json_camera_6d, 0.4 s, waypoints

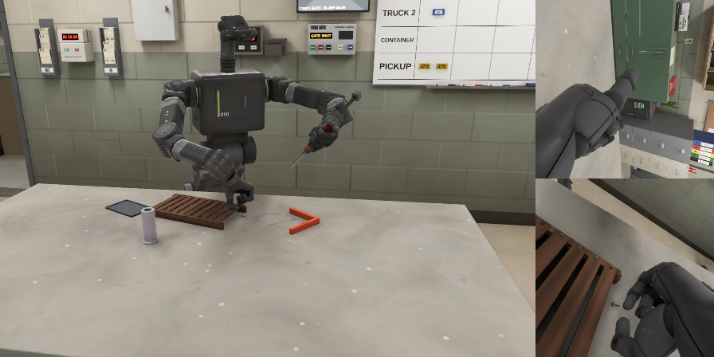R -101 103 1546, 4 93 36, 48 -33 81, 3, tips 18 34 107, 18 60 108, 7 43 74, -10 40 66, -21 39 59. L 117 -146 1305, -79 -8 -61, -30 -81 50, 0, tips 67 -94 79, 22 -45 76, 5 -40 72, -12 -40 71, -30 -51 77. Base. Camera 618, -1 -95 -31
{"right": {"position": [-0.101, 0.103, 1.546], "rotation": [-0.875, -0.139, 0.464, 0.483, -0.329, 0.812], "gripper": 0.003, "thumb": [0.018, 0.034, 0.107], "index": [0.018, 0.060, 0.108], "middle": [0.007, 0.043, 0.074], "ring": [-0.010, 0.040, 0.066], "little": [-0.021, 0.039, 0.059]}, "left": {"position": [0.117, -0.146, 1.305], "rotation": [0.531, -0.579, -0.619, -0.303, -0.811, 0.500], "gripper": 0.000, "thumb": [0.067, -0.094, 0.079], "index": [0.022, -0.045, 0.076], "middle": [0.005, -0.040, 0.072], "ring": [-0.012, -0.040, 0.071], "little": [-0.030, -0.051, 0.077]}, "base": [0.000, 0.000, 0.000]}

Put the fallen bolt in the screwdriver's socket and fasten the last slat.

{"right": {"position": [-0.097, 0.107, 1.553], "rotation": [-0.875, -0.139, 0.464, 0.483, -0.329, 0.812], "gripper": 0.003, "thumb": [0.017, 0.034, 0.107], "index": [0.018, 0.060, 0.108], "middle": [0.007, 0.043, 0.074], "ring": [-0.010, 0.040, 0.066], "little": [-0.021, 0.040, 0.060]}, "left": {"position": [0.117, -0.147, 1.305], "rotation": [0.530, -0.578, -0.621, -0.304, -0.813, 0.497], "gripper": 0.000, "thumb": [0.065, -0.096, 0.079], "index": [0.022, -0.046, 0.073], "middle": [0.005, -0.041, 0.068], "ring": [-0.012, -0.040, 0.069], "little": [-0.029, -0.050, 0.076]}, "base": [0.000, 0.000, 0.000]}
